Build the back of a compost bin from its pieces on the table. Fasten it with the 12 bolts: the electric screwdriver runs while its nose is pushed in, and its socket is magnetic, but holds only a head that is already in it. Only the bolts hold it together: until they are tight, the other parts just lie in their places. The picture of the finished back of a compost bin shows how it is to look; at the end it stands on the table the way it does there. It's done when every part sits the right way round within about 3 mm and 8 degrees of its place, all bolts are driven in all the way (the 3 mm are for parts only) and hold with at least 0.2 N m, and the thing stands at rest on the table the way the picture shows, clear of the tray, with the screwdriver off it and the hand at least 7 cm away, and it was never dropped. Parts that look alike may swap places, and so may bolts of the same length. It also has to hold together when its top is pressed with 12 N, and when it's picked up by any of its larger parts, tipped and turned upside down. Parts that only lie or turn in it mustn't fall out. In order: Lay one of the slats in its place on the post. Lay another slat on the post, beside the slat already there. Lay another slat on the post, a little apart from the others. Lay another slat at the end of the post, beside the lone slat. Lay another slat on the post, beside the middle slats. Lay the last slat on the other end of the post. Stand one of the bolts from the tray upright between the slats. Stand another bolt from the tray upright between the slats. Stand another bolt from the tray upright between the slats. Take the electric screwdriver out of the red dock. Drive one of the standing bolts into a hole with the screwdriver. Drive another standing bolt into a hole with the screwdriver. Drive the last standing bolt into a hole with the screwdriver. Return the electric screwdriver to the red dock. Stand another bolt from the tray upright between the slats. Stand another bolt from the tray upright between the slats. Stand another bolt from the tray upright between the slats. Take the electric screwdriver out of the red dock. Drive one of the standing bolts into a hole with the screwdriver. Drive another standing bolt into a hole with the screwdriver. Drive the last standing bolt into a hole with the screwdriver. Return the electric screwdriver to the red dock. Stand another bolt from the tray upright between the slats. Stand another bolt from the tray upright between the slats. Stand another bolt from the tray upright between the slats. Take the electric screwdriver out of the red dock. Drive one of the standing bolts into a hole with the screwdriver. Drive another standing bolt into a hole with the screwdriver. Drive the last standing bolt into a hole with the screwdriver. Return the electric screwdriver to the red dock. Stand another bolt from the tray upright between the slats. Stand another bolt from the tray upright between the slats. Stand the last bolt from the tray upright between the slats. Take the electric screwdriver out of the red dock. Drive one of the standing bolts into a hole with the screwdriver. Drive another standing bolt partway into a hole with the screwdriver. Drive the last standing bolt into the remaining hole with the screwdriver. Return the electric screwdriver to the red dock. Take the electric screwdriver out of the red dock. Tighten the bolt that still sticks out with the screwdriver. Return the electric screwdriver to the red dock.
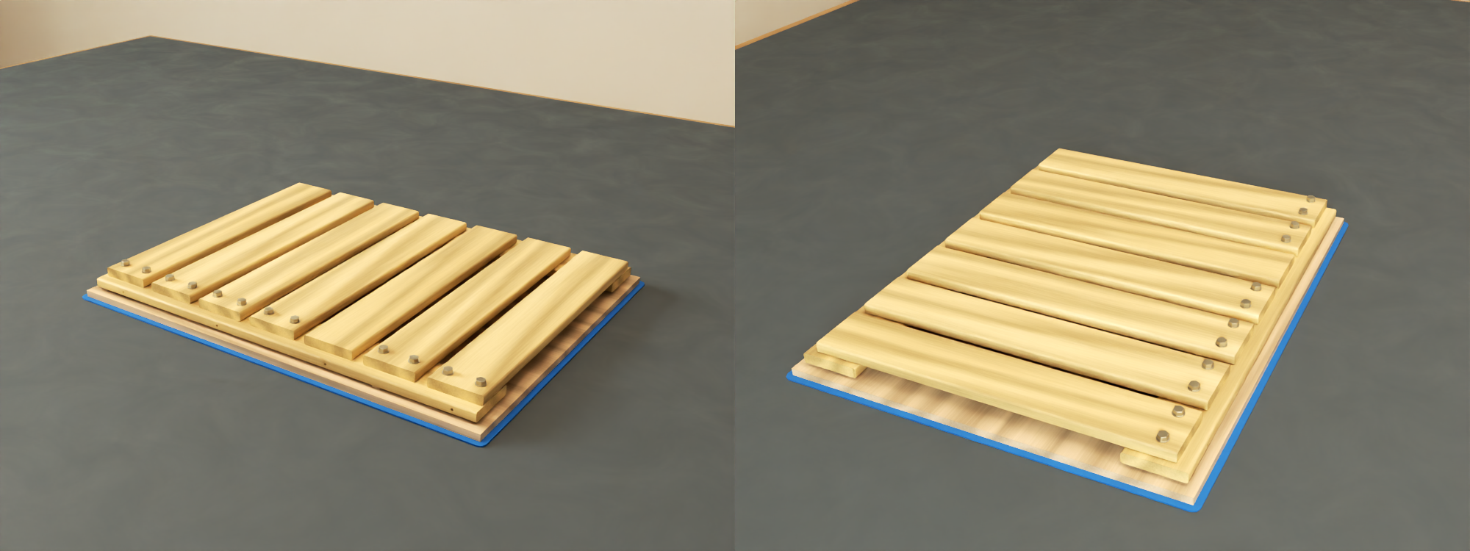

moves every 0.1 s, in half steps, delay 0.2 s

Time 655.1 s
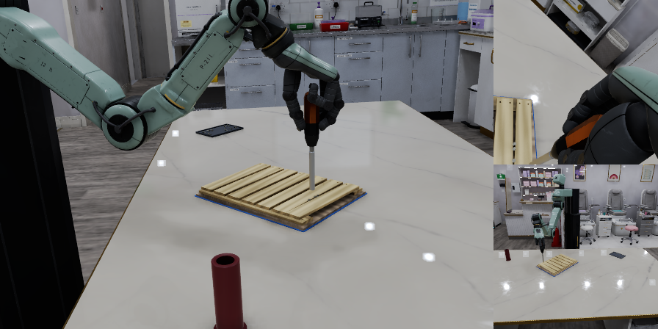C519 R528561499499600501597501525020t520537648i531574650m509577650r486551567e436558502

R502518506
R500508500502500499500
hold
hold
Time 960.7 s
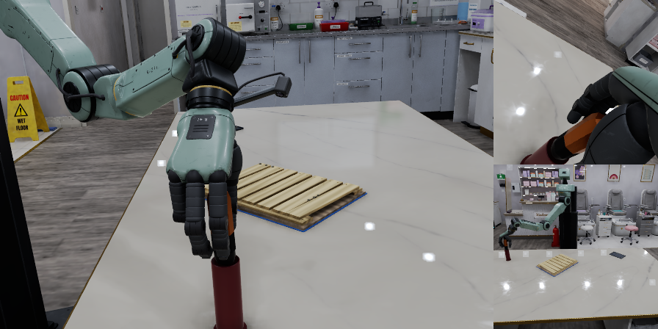C519 R488573400505600499478500402056t519519649i531593650m508594650r487549580e424539485

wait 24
R503500500
hold
hold
hold
hold
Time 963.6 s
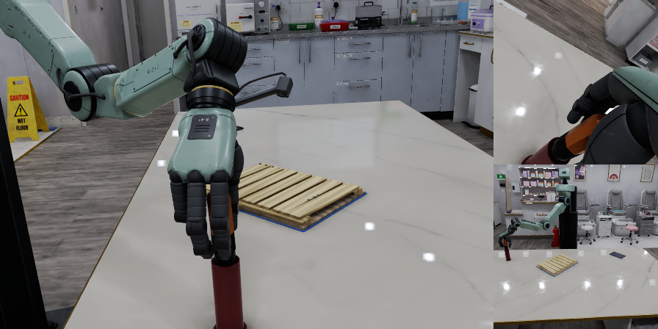C519 R488574400505600499478500402056t519519649i531593650m508594650r487549580e424539485

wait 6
Rt500504500i500496500m500496500
Rt500506500i500495500m500495500
Ri500495500m500495500
Rt500504500i500495500m500495500
Rt500504500i500495500m500495500
Rt500504500i500494500m500495500
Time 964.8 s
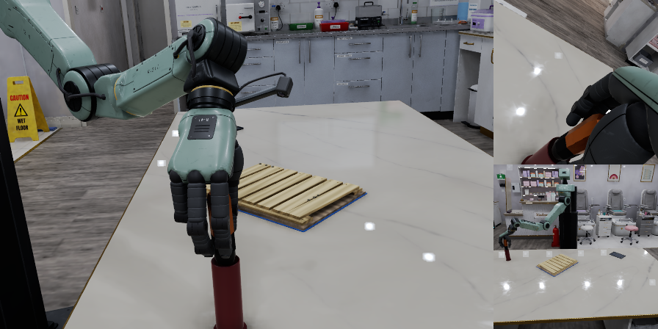C519 R488574400505600499478500402045t520524649i531587650m508588650r487549580e424539485

Rt500504500i500494500m500495500
Rt500504500i500494500m500495500
Rt500504500i500494500m500495500
Rt500505500i500494500m500495500
